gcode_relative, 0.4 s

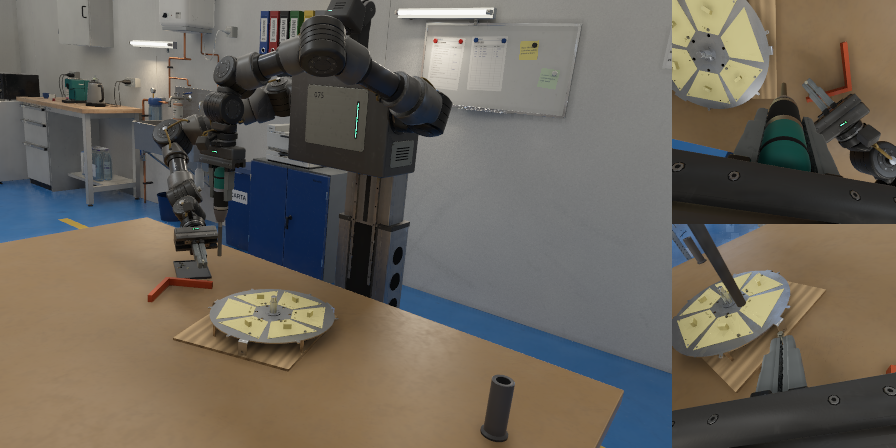R 508 -112 859, 42 81 -41, 88 -47 -2, 2. L 500 -52 1052, 0 -1 -100, 8 -100 1, 36. Base. Camera 1362 953 1353, -77 -58 -26, -61 79 7

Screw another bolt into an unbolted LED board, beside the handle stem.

T1 G91 G1 X-1.9 Y39.2 Z-3.7 A4.9 B-3.0 C4.9 S0.0
T2 G91 G1 X0.3 Y-0.8 Z0.4 A0.2 B0.0 C-0.1 S0.0
